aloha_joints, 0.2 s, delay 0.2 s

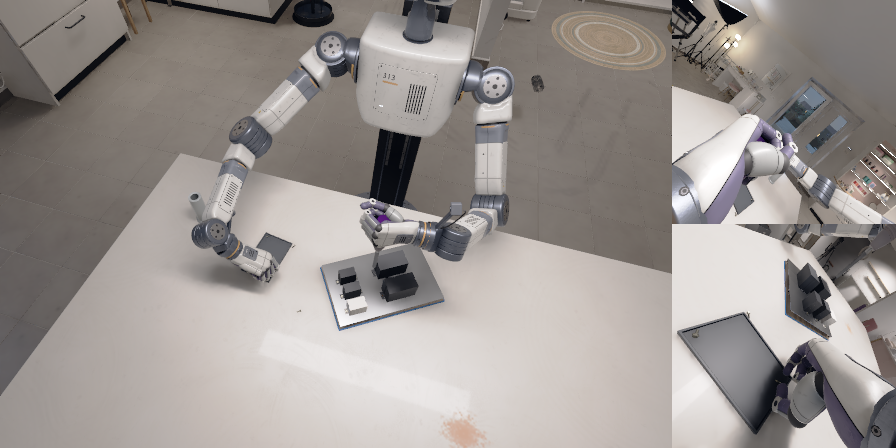R joints 57 33 -52 49 97 -84 -100, 622 -261 772, 9 5 -99, -21 98 3, 6, tips 18 32 106, 18 62 108, 7 44 74, -10 40 66, -21 39 59. L joints 36 19 -22 96 110 -57 26, 524 -9 1092, -49 -87 2, -86 48 -19, 0, tips 36 -65 102, 20 -36 70, 6 -34 71, -9 -29 69, -21 -28 68. Torso joints 653. Base. Camera 1045 81 1784, -54 -16 -83, -30 95 2
[0.626, 0.324, -0.382, 1.679, 1.914, -0.995, 0.446, 0.00, 0.036, -0.065, 0.102, 0.020, -0.036, 0.070, 0.006, -0.034, 0.071, -0.009, -0.029, 0.069, -0.021, -0.028, 0.068, 0.993, 0.573, -0.901, 0.847, 1.687, -1.468, -1.749, 0.06, 0.018, 0.032, 0.106, 0.018, 0.062, 0.108, 0.007, 0.044, 0.074, -0.010, 0.040, 0.066, -0.021, 0.039, 0.059, 0.653, 0.000, 0.000, 0.000]

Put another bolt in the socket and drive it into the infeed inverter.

[0.767, 0.186, -0.513, 1.478, 1.875, -0.912, 0.387, 0.00, 0.034, -0.068, 0.100, 0.021, -0.043, 0.056, 0.005, -0.042, 0.056, -0.010, -0.042, 0.050, -0.023, -0.041, 0.047, 0.981, 0.555, -0.901, 0.811, 1.680, -1.454, -1.781, 0.06, 0.018, 0.032, 0.106, 0.018, 0.062, 0.108, 0.007, 0.044, 0.074, -0.010, 0.040, 0.066, -0.021, 0.039, 0.059, 0.652, 0.000, 0.000, 0.000]
